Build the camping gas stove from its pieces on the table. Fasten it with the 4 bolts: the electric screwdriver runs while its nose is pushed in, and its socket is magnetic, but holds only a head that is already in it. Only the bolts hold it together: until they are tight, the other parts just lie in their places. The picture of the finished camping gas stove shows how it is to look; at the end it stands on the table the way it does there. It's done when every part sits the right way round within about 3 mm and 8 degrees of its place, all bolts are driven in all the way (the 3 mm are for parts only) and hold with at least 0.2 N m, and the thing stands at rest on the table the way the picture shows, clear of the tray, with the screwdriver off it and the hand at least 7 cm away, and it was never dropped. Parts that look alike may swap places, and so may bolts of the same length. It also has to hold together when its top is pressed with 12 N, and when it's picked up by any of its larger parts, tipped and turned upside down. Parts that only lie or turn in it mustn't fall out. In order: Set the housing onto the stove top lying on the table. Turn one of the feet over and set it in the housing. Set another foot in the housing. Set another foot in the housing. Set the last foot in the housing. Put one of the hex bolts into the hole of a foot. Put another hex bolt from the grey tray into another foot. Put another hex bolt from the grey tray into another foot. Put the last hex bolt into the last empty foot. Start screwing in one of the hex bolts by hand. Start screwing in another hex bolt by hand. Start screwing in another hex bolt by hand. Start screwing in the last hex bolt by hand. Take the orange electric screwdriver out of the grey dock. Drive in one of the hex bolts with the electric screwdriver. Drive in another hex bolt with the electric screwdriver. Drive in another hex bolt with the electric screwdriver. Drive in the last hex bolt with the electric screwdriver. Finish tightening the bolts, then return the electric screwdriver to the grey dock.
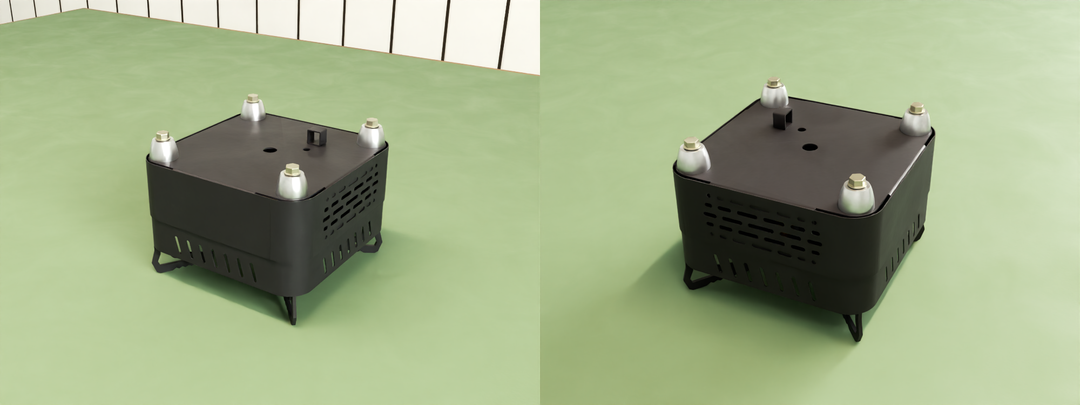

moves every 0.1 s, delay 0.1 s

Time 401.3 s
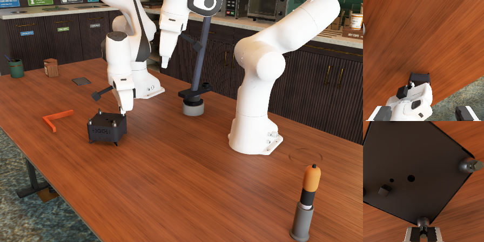C525 R444626537499600504476496597008e430494617 L488573517483598501492500400080e615504531

R501502501500537499500
R502502501500538500500
R502502501500538500500
R502502501500538499500
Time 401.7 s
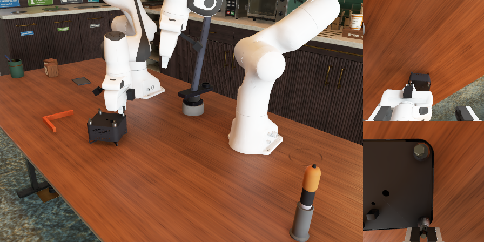C525 R444626538501600504533496594008e432494618 L488573517483598501492500400080e615504531

R502502500500538499500
R502502500500537499500
R502502500500537499500
R502502500500538499500
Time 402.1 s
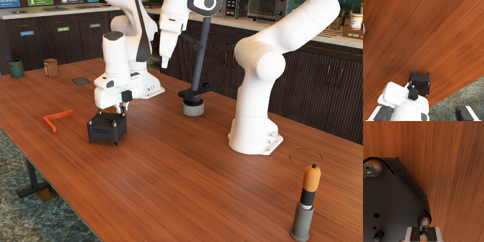C525 R444627538504600502579496561008e434493618 L488573517483598501492500400080e615504531

R502502499500538500500
R502502499500538500500
R502501499499538499500
R502501499499537499500
